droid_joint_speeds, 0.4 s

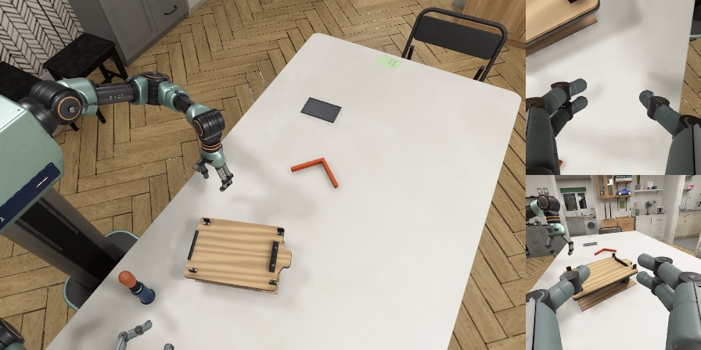R joints 30 10 77 94 -82 18, 609 -77 255, 19 98 -3, 98 -19 -2, 55, tips 0 -37 145, 12 36 147, -12 36 146. L joints 3 60 113 73 -98 18, 416 389 133, 2 -19 -98, -100 8 -4, 61, tips 0 40 145, 12 -39 146, -12 -39 146. Torso joints 671. Base. Camera 914 -39 1088, -32 45 -83, 86 51 -5

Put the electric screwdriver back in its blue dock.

[0.00, 0.00, 0.00, 0.00, 0.00, 0.00, 0.56, 0.000, 0.000, 0.000, 0.000, 0.000, 0.000, 0.000, 0.000, 0.000, -0.04, 0.02, -0.12, -0.37, -0.07, -0.17, 0.51, 0.000, 0.000, 0.000, 0.000, 0.000, 0.000, 0.000, 0.000, 0.000, 0.000, 0.000, 0.000, 0.000]
